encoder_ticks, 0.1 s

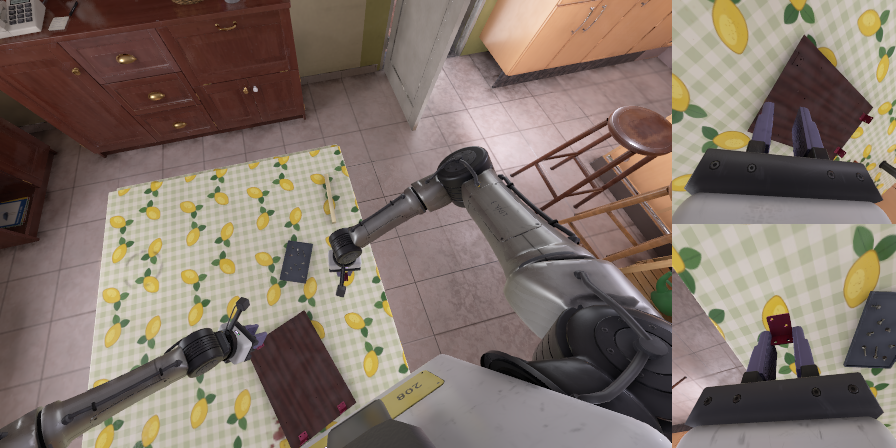R joints 59 32 -114 104 62 -58 -73, 325 -119 85, -17 8 -98, 42 91 0, 23. L joints 65 53 -125 119 53 -31 19, 275 193 126, -8 -42 -90, -85 -45 28, 26. Torso joints 510. Base. Camera 209 -27 873, 32 -17 -93, -48 -88 0
2724,2413,751,3227,2759,1393,1212,23,2787,2652,624,3402,2654,1700,2263,26,510,0,0,2048

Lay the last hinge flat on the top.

2701,2419,799,3232,2810,1407,1301,0,2802,2634,655,3410,2776,1689,2332,29,510,0,0,2048
